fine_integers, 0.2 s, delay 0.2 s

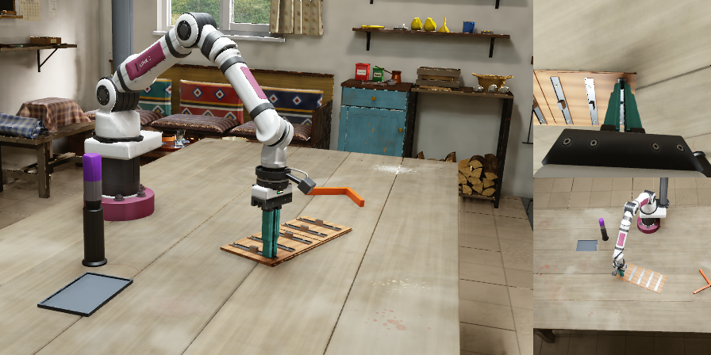R 438 -177 784, 0 1 -100, -43 -90 -1, 5. Camera 752 -1339 1242, -26 93 -25, 96 28 4
43764,-17734,78376,-30576,6939,-25,500

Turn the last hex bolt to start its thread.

43764,-17734,78421,-30579,6939,-26,0
